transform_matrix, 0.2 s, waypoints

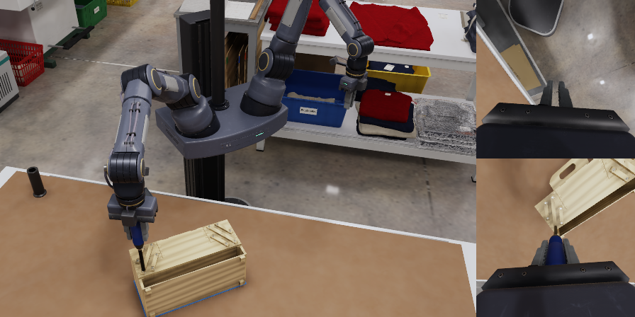R 522 -565 295, 0 0 -100, 62 79 0, 30. L 344 331 312, 0 -1 -100, -26 97 -1, 11. Base. Camera 1339 -798 1186, -66 43 -62, 54 84 2
right matrix: -0.786 0.618 -0.002 0.522 0.618 0.786 0.003 -0.565 0.003 0.001 -1.000 0.295; gripper: 0.030
left matrix: -0.965 -0.261 -0.004 0.344 -0.261 0.965 -0.012 0.331 0.007 -0.010 -1.000 0.312; gripper: 0.011
base: 0.000 0.000 0.000

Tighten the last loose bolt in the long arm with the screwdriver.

right matrix: -0.786 0.619 -0.002 0.522 0.619 0.786 0.003 -0.566 0.004 0.001 -1.000 0.287; gripper: 0.000
left matrix: -0.965 -0.261 -0.004 0.345 -0.261 0.965 -0.011 0.330 0.007 -0.009 -1.000 0.312
